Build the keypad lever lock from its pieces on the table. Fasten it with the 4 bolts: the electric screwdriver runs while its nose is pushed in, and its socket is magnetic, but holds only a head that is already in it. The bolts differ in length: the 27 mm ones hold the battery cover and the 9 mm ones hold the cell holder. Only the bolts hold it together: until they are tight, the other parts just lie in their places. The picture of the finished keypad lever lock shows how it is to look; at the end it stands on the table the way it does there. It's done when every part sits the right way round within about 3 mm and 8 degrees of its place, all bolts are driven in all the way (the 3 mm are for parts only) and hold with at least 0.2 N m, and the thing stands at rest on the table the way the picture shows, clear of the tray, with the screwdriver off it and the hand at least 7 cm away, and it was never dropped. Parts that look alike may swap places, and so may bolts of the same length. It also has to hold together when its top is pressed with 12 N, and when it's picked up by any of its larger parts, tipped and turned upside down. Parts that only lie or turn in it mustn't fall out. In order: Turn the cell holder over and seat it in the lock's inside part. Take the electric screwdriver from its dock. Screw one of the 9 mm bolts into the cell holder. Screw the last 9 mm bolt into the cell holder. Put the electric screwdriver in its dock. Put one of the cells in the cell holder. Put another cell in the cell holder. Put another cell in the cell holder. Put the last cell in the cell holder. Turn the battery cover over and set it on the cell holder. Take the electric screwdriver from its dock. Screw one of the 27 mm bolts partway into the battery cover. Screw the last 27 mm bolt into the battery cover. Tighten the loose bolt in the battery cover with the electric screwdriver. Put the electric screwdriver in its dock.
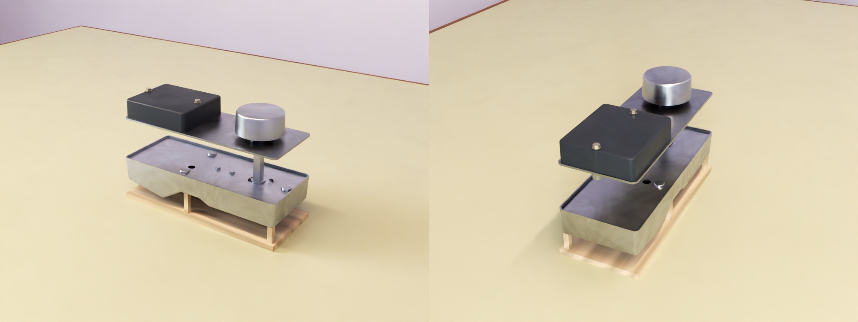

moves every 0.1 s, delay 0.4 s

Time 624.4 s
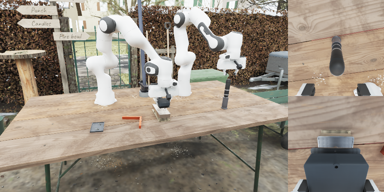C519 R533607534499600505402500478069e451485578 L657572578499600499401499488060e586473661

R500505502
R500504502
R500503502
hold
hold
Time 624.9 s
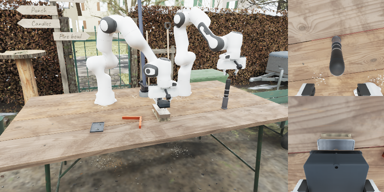C519 R533610534501600499402501478069e453486577 L657572578499600499401499488060e586473661

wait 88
L500504500
L499508500
L499515500
L499521499
L499527500
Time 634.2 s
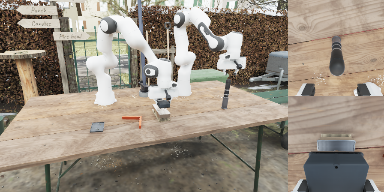C519 R533610534500600500402500478069e453486577 L657572578499600499401499488060e586473661

L499529501
L500526501500500500500
L500521500
L500512500
L500507501
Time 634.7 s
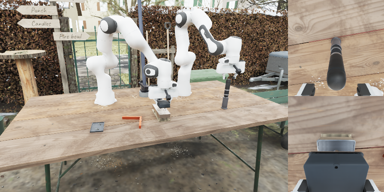C519 R533610534500600500402500478069e453486577 L657581578499600500401499488060e590473657

L500503500
hold
hold
L500500500500500500460
L500500500500500500460
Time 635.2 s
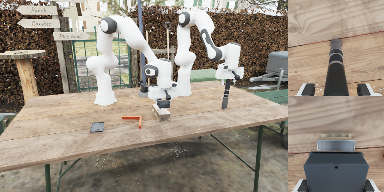C519 R533610534500600500402500478069e453486577 L657590578499600500401499488060e595473653

L500500500500500500460
L500500500500500500460
L500500500500500500466
hold
hold
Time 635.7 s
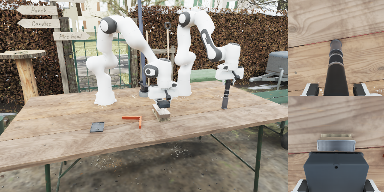C519 R533610534500600500402500478069e453486577 L657591578499600500401499488041e595473653

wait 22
R500502502500499500514 L500498500
L500495501
L500488500
L500479499
R500496499 L500469499e481500512
R499490499 L500459499
R498485499 L498454499
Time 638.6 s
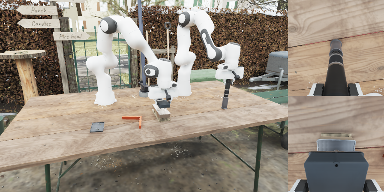C519 R533611534500600500403500478080e453486577 L657590578499600500401499488032e594473653

R496480497500498500500 L493455498
R491478493500494500500 L485460495500500501500
R484480490500487500500 L477469491499500502500
R476486487501479501500 L468478487498500504500
R469492483501470500500 L459484484497500505500
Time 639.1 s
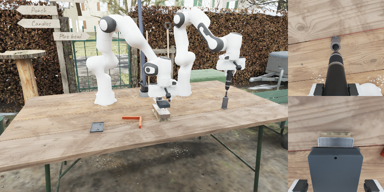C519 R532606534501600500403501477080e451485579 L656571578499600500401499488032e585473660

R462498481500463500500 L452488482496500506500
R459502482500460500500 L449490482496501506500
R458505485500459500495 L449492483496501507500e490504511
R457508486500458500500 L448493482496500507500
R457511487499458501500 L448494482496500506500
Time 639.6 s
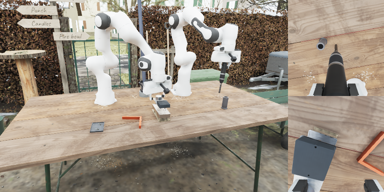C519 R518599526501600500423501436080e442479584 L637558571492600495401492488032e576475669

R458512488499458501495 L447495482496500506500
R459513489500458500500 L448495482496500507500
R458515490500458500495 L449495482496500507500
R457517491500458500500 L449494482495500507500
R457517492500458500495 L447494481495500507500e500500500
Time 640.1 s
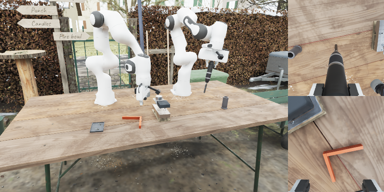C519 R497603520500600500483500401070e437478585 L612555563482598489402481489032e573476674

R457516493500458501500 L447494480495501507500
R458517494499458501495 L448495480496501507500
R459518495499459500500 L449497481496500507500
R459518497500459500495 L449497482495500507500
R459517496500458500500 L449498483495500507500
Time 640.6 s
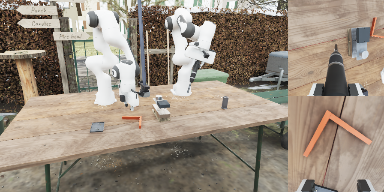C519 R472612514500600501565500424060e431478582 L582552552470593481406468491032e573476675

R458517495500458501495 L450499483495500507500
R457517496500459501500 L451500483496500507500e502498484
R458516500500459500495 L451499484496500507500
R460515503500462500500 L450499484495500507500
R465514505500469500495 L448501484495500506500
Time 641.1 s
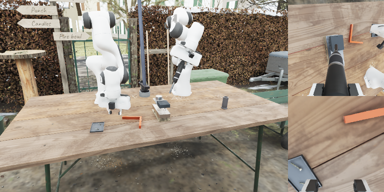C519 R450621512500600500600500494045e425480575 L555552543459587475410456494032e576475670

R471512505500477500500 L451502484496500506500
R480509505500486500495 L458503485497500506500
R488506504500493501500 L468503488497500505500
R494503502500497501495 L478503491
R498501500500500500500 L487502494498499502500
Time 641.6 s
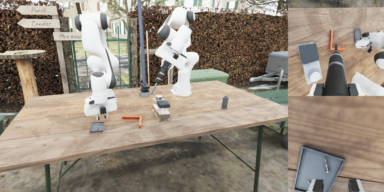C519 R430629513500600500584500555035e415483568 L528552535450581469416447498032e578474658

R500499500500501500495
L499499499
R500500500500500500495
hold
R500500500500500500497
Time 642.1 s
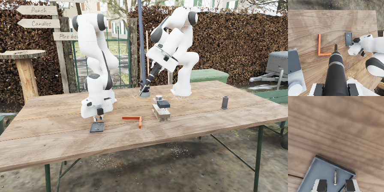C519 R427631514500600500580500560020e413484567 L517554531446577466418442499032e580474649

hold
hold
hold
hold
hold
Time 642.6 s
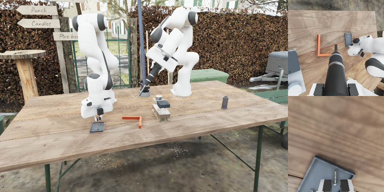C519 R427631514500600500580500560012e413484567 L517554531446577466418442499032e580474649

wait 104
R501500499
R501502498499503501500
R502505496499505502500
R504508494498508502500
R505510493498509503500
R503510496499506502500
R502508498499503501500
R501505499
R500503500
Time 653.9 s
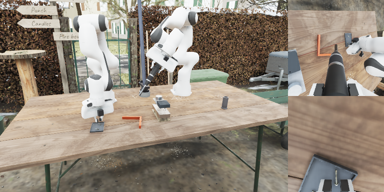C519 R428633512497600498585503553012e418486563 L517554531446577466418442499032e580474649

hold
R500501499
R500501499
R500502500
hold
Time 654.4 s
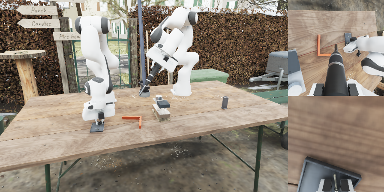C519 R429636511495600497587505549012e420488560 L517554531446577466418442499032e580474649

R500502500
R500502500500500500488
hold
hold
hold
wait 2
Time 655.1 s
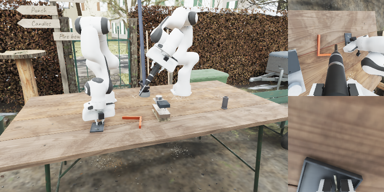C519 R429637511496600497587505549012e419488560 L517554531446577466418442499032e580474649

hold
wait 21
R499499500
R499496500
R502490500500502500500
R505485500501505499500
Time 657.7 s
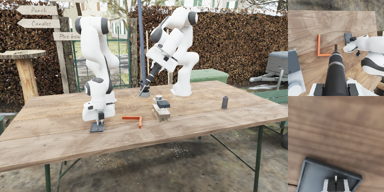C519 R429637511496600497587505549002e420488560 L517554531446577466418442499032e580474649

R509481499502512498500
R512480498503520496500
R514482499504528495500
R514485500505535494500
R515487501507539494500
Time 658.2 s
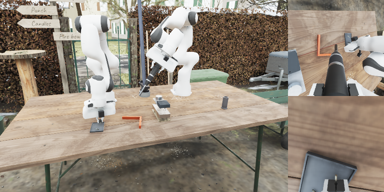C519 R431631510497600499591503541002e418485566 L517554531446577466418442499032e580474649

R514487501509541494500
R514487500510541495500
R514487499511541496500
R514488498512540497500
R514488499513540497500
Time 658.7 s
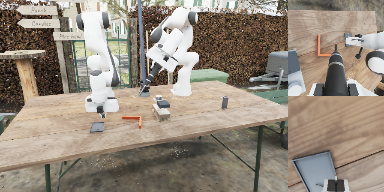C519 R437624511508599506598493484002e418481572 L517554531446577466418442499032e580474649

R514488499515540498500
R514488499516539498500
R514489499517538499500
R514490499518538500500
R514489499519538501500
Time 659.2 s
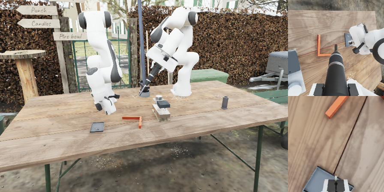C519 R446616511525595517551502414002e421479577 L517554531446577466418442499032e580474649

R513489500520537502500
R514488500522536502500
R515488499523535503500
R515488499524535504500
R514489500525534504500
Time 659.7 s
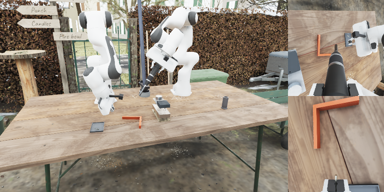C519 R454610511539588525483534408002e422479577 L517554531446577466418442499032e580474649

R514490500526533505500
R515490499527532505500
R515490498528531506500
R513489498529530507500
R513490499531529508500
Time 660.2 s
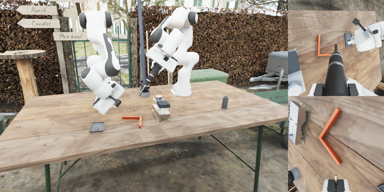C519 R462604510553578533433562460002e421479576 L517554531446577466418442499032e580474649

R514490499531528508500
R515490499532527508500
R515489499532526508500
R516491500531523508500
R518492501528519508500
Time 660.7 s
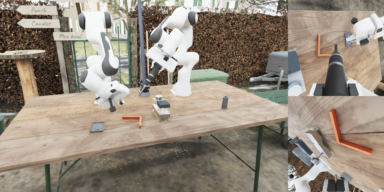C519 R470599509564565540423552537002e421481572 L517554531446577466418442499032e580474649

R521497504522514506500
R523501506515510504500
R522505509508505502500
R518507509503502501500
R514508507
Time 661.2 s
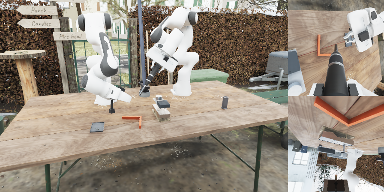C519 R479595509572553545443509582002e422483569 L517554531446577466418442499032e580474649

R509506505
R505503502
hold
hold
hold
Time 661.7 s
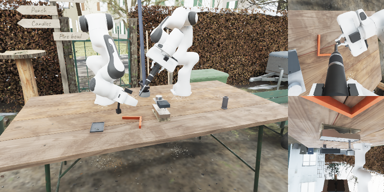C519 R488598513573551546447501585002e424484567 L517554531446577466418442499032e580474649

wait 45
L498502500
L496508500
L494510500
L495508499
L495504498
L496504498
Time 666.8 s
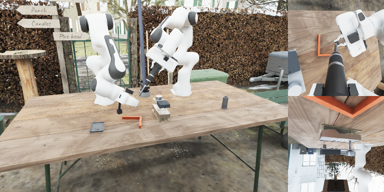C519 R488598513573551545447501585002e424484567 L517554531446577466418442499032e580474648

L497504498
L498503498
L498502499
L498501499
L498500499
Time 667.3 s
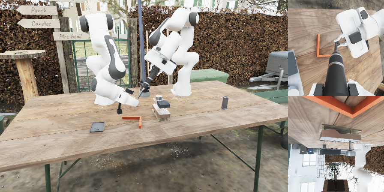C519 R488598513573551545447501585002e424484567 L514559530446577466418442499032e582475643

hold
L498499499
L498499499
R500499500498500502500 L498498499
R500498499495500507500
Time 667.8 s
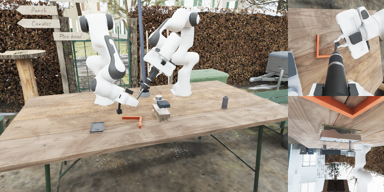C519 R488598513573551545447501585002e424484567 L514560529446577466418442499032e582476642

R499498499493500512500
R499498499492500513500
R499498499493501510500 L499500499495507498500
L499500499487519493500
L499500499482528489500
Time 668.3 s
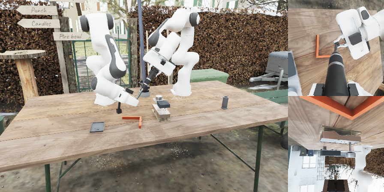C519 R488598512570558543447501585002e426482571 L513559529446577466418443499032e582476642

L498500499480530488500
L498500500479530488500
L499500500479530488500
L499500500479530488500
R500500500 L500500500480530488500
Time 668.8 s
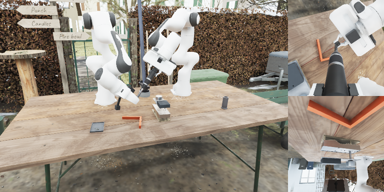C519 R487597512563568538448501585002e427480575 L513559529446577467416453527032e582476641

L500500500485523490500
L500500500493511496500
hold
L500499500500500500500
hold
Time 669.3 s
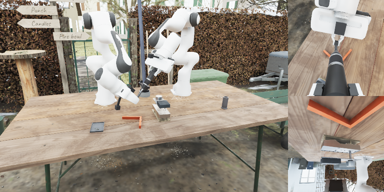C519 R487597512563568538448501585000e427480575 L513560529446578468445496583032e582476641

hold
L500500500500500501500
hold
hold
hold
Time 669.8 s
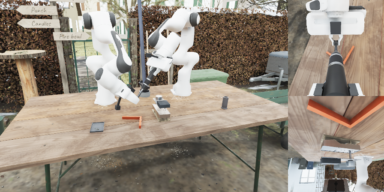C519 R487597512563568538447501585002e427480575 L513560529446578468449501586032e582476641

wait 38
R500501500500500500514
R500501500500500500510
R500500500
hold
hold
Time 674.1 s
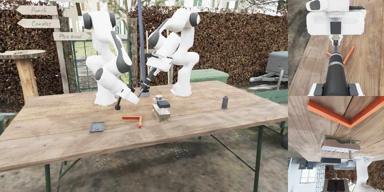C519 R487597512563568538447501585002e427480575 L513560529446578468449500586032e582476641

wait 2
R499499500
R498498499
R494495497 L501498500
R490494495500500501500 L502496500500500500500
R482495493501501503500 L504491502502500497500
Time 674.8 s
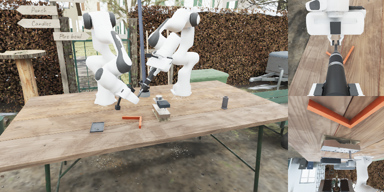C519 R487597512563568538447501585012e427480575 L513560529446578468449500586032e582476641

R475499492501504506500 L506487505504500493500
R468507490501508511500 L509482508507500487500
R464516489502511515500 L514479511511500483500
R460525490502515519500 L519479512514500479500
R457531491501518522500 L523482513515500476500
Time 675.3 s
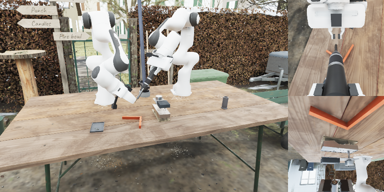C519 R480595510561571537450498586012e426479577 L515557530450582471449500586032e582475644

R457532491500519523500 L523490514514500478500
R458531490499521523500 L521498513511500482500
R459531490497522523500 L516506511508501487500
R459532492495522522500 L510509508505501492500
R459531492494522520500 L506509505503500497500
